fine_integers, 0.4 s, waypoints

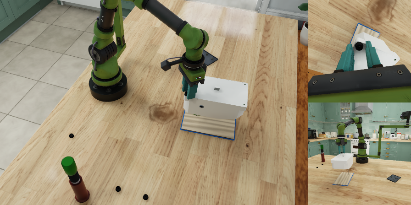R 383 -104 209, 0 0 -100, -64 77 0, 29. Camera 497 -789 904, -22 63 -74, 94 34 0
38265,-10422,20921,10721,-29528,-24,2915

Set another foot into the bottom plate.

38255,-10577,22258,10724,-29517,-21,2933
